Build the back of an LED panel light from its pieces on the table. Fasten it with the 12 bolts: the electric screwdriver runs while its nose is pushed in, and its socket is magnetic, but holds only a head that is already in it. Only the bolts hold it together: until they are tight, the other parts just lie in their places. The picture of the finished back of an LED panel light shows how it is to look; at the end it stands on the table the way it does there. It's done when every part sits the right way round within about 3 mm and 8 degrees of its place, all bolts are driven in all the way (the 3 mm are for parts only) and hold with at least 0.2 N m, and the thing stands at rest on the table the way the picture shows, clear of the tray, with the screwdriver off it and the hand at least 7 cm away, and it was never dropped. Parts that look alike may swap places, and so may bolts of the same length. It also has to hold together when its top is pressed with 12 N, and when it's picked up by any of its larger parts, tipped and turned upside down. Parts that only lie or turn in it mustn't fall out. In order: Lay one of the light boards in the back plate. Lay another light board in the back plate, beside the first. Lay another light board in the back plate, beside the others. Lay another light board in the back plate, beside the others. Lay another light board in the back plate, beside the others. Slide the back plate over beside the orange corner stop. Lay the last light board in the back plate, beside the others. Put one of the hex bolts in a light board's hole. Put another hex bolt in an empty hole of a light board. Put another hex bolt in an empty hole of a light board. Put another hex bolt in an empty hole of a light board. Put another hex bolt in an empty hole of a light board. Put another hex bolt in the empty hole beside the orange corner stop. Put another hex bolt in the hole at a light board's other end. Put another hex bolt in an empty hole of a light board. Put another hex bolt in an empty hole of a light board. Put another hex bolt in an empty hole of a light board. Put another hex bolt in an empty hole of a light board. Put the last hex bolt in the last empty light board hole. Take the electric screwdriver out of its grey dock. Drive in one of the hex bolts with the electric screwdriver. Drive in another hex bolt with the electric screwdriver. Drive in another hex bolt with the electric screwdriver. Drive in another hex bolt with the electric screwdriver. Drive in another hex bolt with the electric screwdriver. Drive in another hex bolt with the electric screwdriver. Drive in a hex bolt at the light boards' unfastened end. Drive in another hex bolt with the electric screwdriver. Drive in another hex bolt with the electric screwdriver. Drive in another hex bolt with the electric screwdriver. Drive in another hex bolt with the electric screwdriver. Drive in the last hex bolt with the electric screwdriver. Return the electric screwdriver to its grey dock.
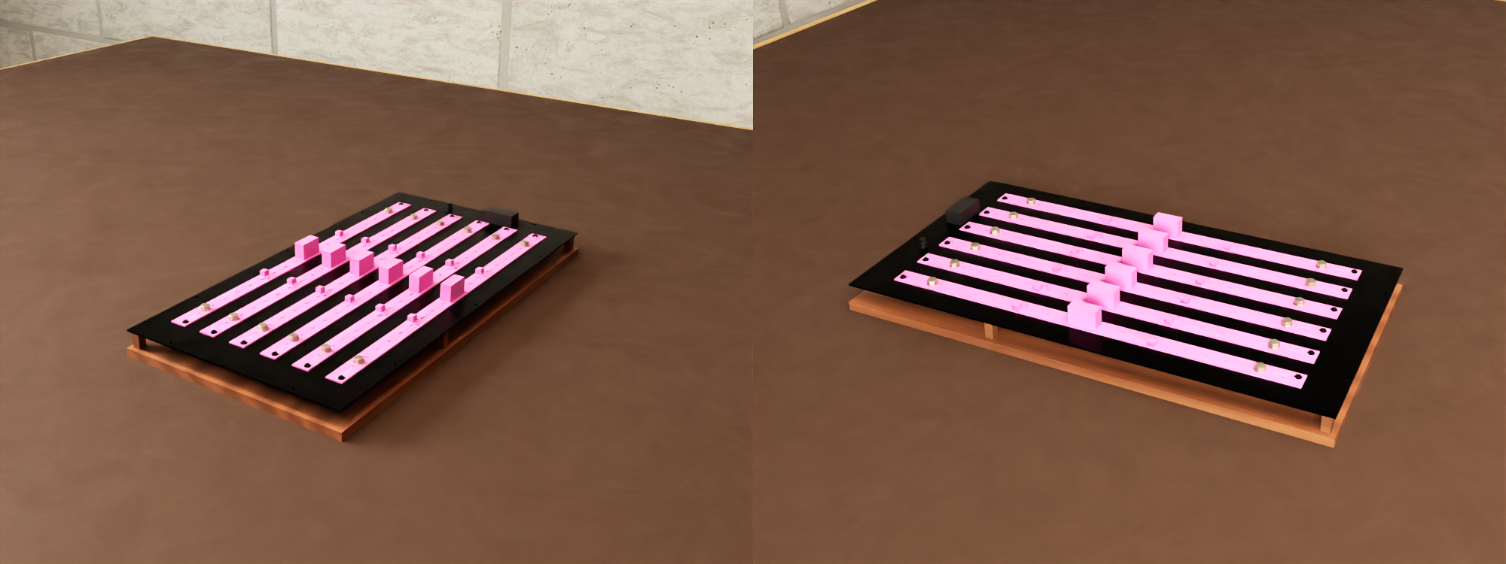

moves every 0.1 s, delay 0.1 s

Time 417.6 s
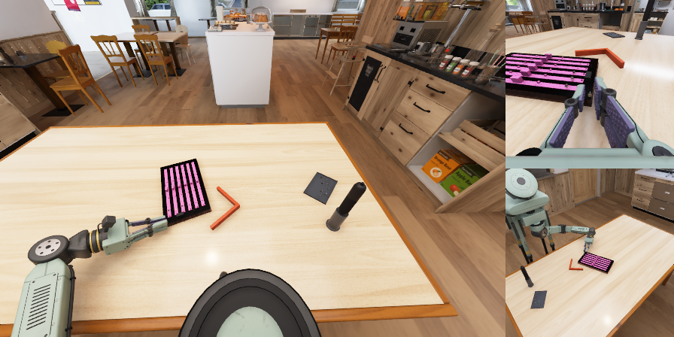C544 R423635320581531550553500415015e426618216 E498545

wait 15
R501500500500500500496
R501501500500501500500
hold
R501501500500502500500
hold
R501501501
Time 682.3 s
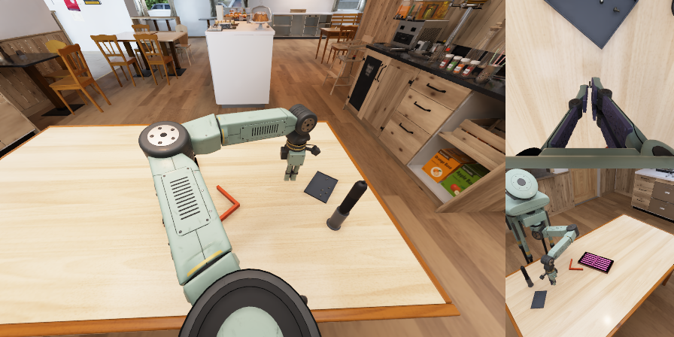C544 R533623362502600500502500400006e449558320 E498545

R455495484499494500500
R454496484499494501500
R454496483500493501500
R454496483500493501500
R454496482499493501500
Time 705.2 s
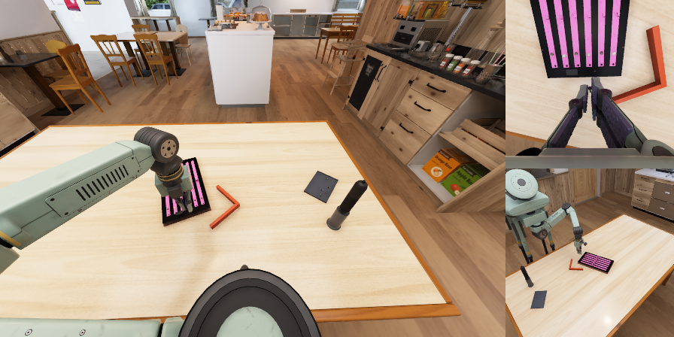C544 R445620328499600500588501548005e415551243 E498545

R487503495500465500500
R486504494500464500500e502495491
R486505494500465500500
R486505495500464501500e500503491
R487505496500465501500e497512492
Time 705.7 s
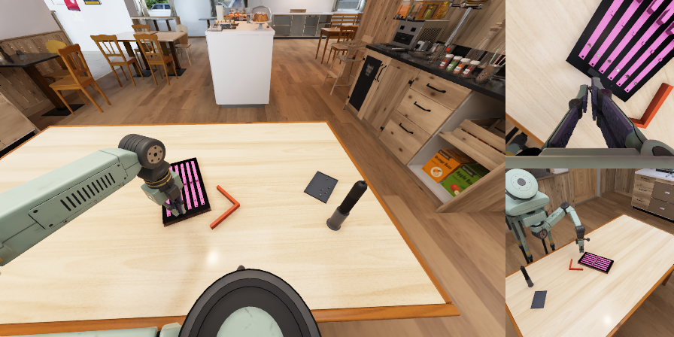C544 R438623325499600500540501592005e416550239 E498545

R486506496500465500500
R486506496500465500500
R485507496500464500500
R485507496500466500500
R486509496500471500500e501501495
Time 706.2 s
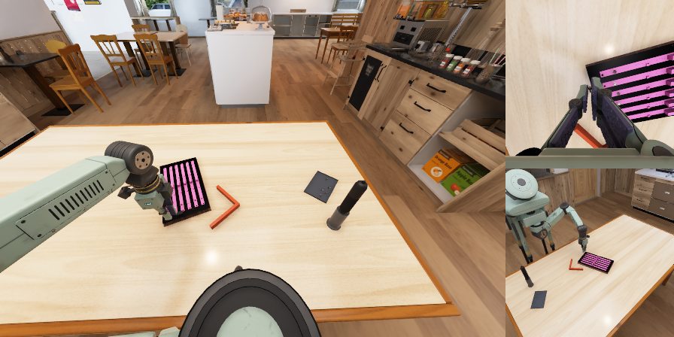C544 R430626323500600499476501597005e416550235 E498545

R488510497500476501500
R493510498500486500500
R497508499500493500500
hold
hold
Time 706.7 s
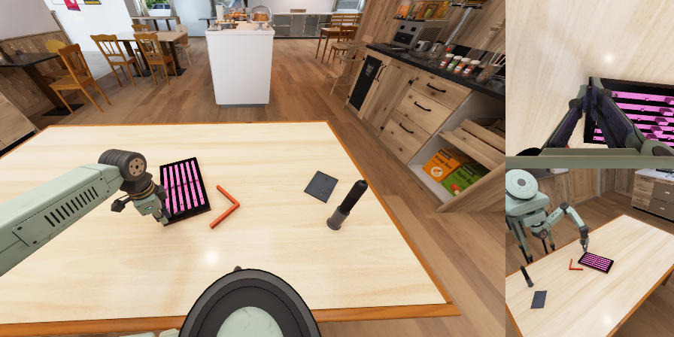C544 R427630322500600499452501588005e416551234 E498545

hold
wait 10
R500501500
R499502500
R499502499
R499502500
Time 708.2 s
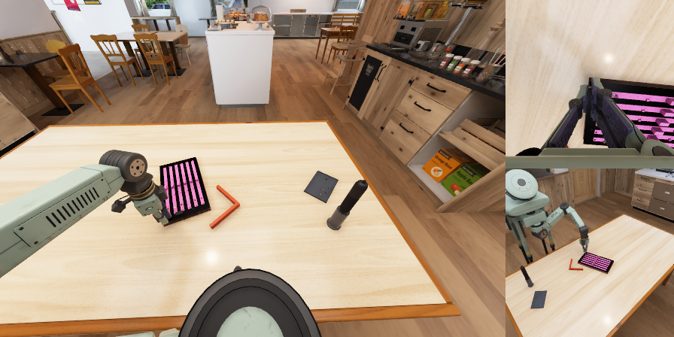C544 R426631322499600499453501588005e416551234 E498545

R499503501
hold
R500502501
hold
R501501500
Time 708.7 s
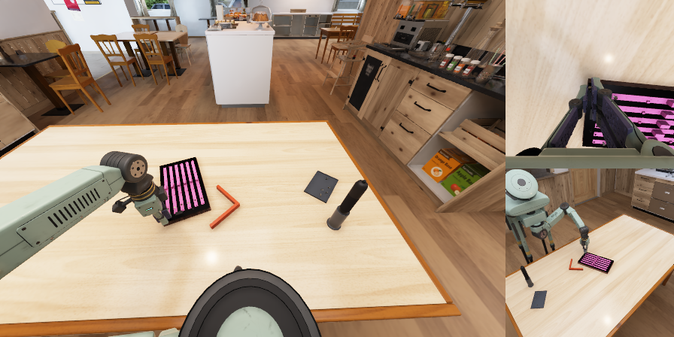C544 R426632322499600499453500588005e416552235 E498545

R501501500
R500502500
hold
hold
hold
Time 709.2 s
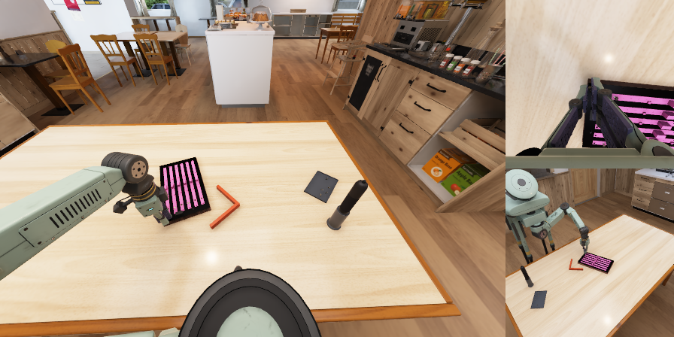C544 R426633322499600499453500588005e416552235 E498545

hold
hold
hold
hold
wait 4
R500500500500500500504
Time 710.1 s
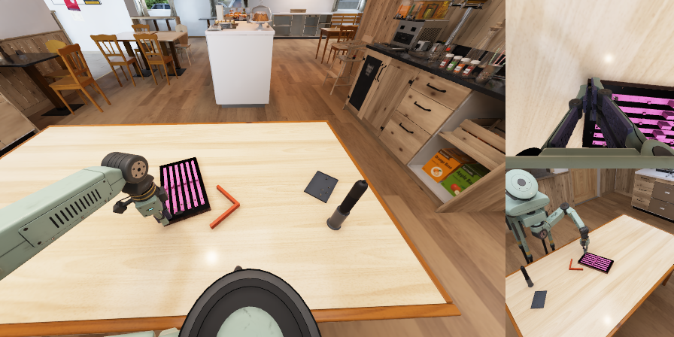C544 R426633322499600499453500588005e416552235 E498545

hold
hold
hold
R500499500
R501497500
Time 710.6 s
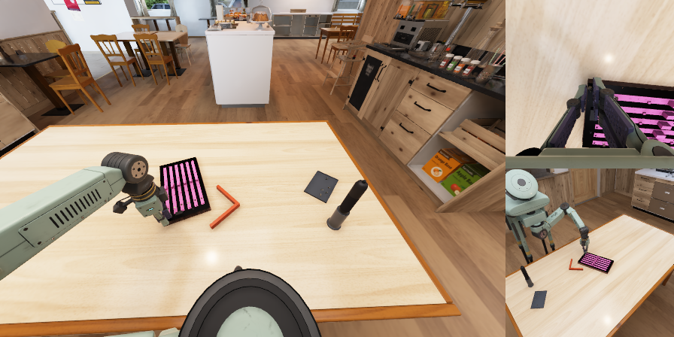C544 R426632322499600499453500588010e416552235 E498545

R501495500500504500505
R500494501500512500500
R499494502500522500500
R499496502500534500500
R498499501500543500500
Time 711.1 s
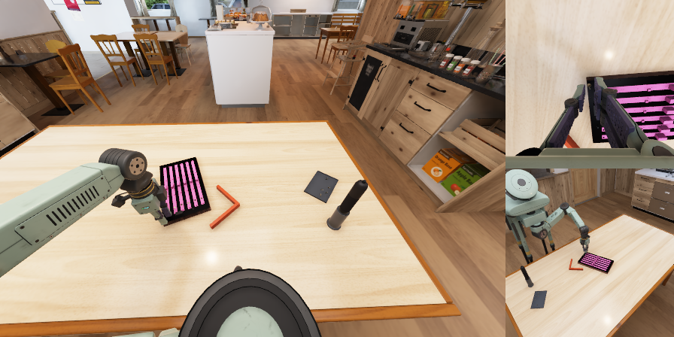C544 R426630323499600499483501599015e416553235 E498545

R498500501500547500500
R499501501500549500500
R500501501500549500500
R500501501500549500500
R500500501500550500500
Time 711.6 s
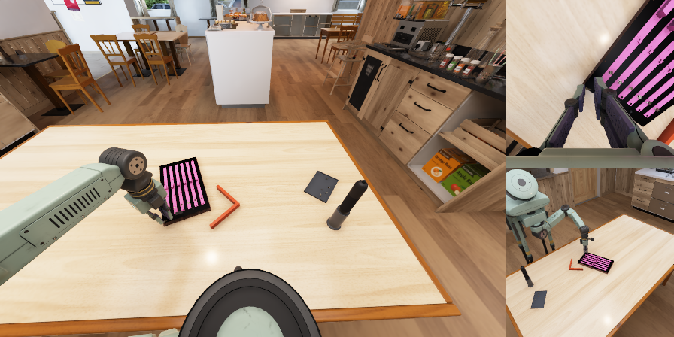C544 R426630323499600500566501575015e414558235 E498545

R500500501500549500500e497512500
R501500501500549500500
R501500500500550500500
R501500499500549500500
R501500499500549500500
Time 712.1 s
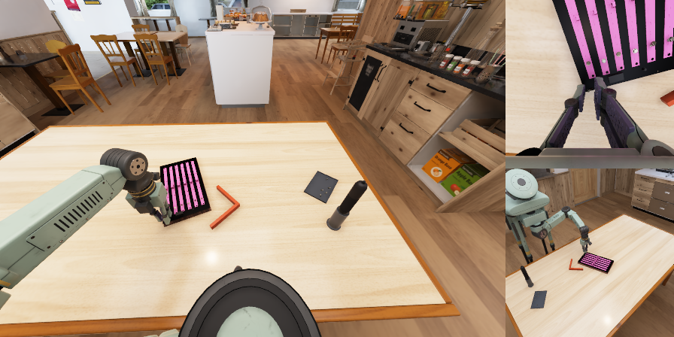C544 R426630323499600500600501493015e413564234 E498545

R501500498500549500500
R501500497500548500500
R500500497501548499500
R499500498502543497500
R499500498505533492500e501521487
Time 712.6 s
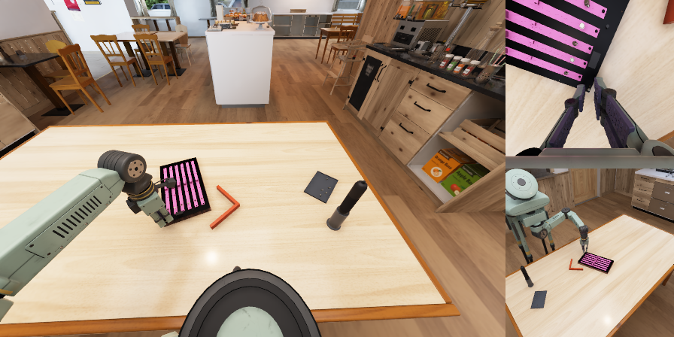C544 R426630322502600501559500419015e413568232 E498545

R498500498508523486500
R498501498510511480500
R497501498511504476500
R497503498511500474500
R496502499512500473500
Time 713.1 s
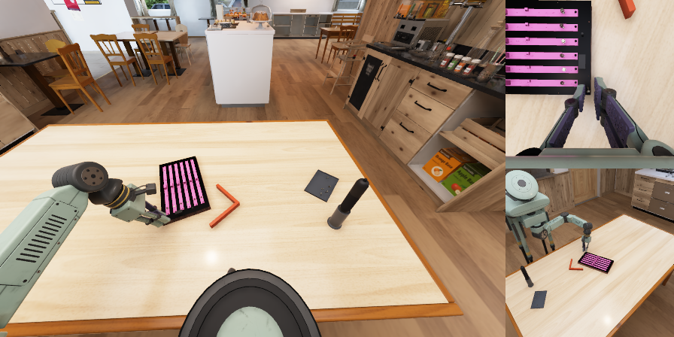C545 R424632319535593515539500408015e412583222 E498545

R496503499512500473500
R497503498511500474500
R497503498511500474500
R497503499511500474500
R497503499511500475500
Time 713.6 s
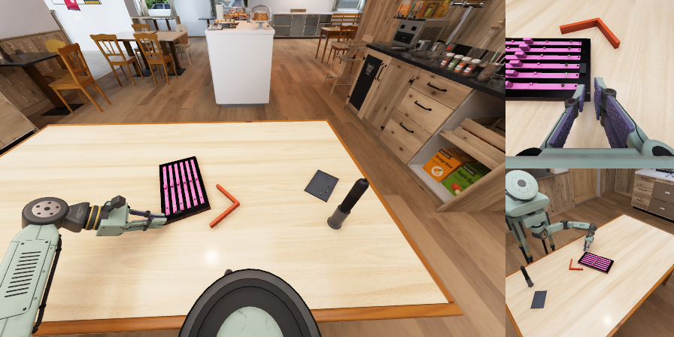C545 R422633318576556533539500408015e418610219 E498545

R498502500509500478500
R500501500506500485500
R501501500504500491500
R500501500
hold
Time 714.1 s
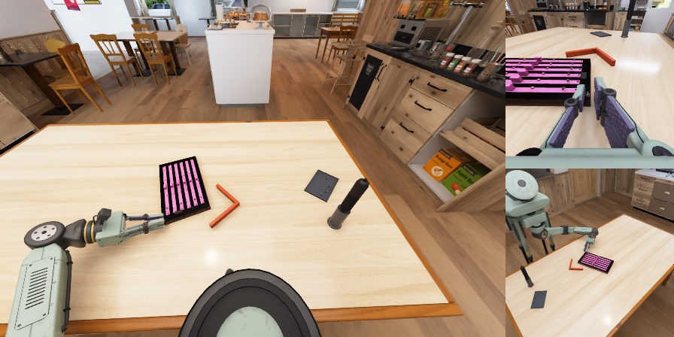C545 R421634318587531538539500408015e421620222 E498545

hold
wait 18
R500500500500500500496
R500500500500497500500
R501501501500492500500
R502501501500489500500
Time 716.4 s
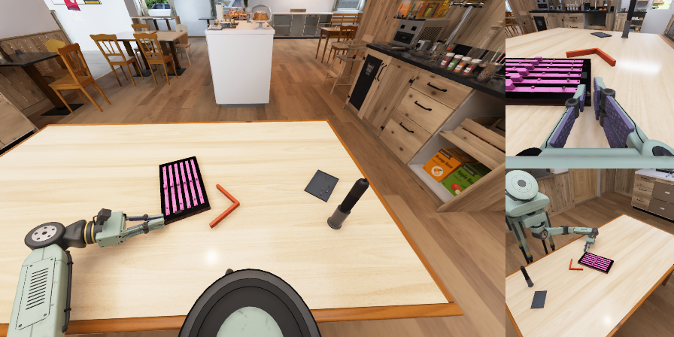C545 R421634318586531540542500409011e422621219 E498545

R502501501500489500500
R501501501500492500500
R500501500
hold
R500500499500500500496
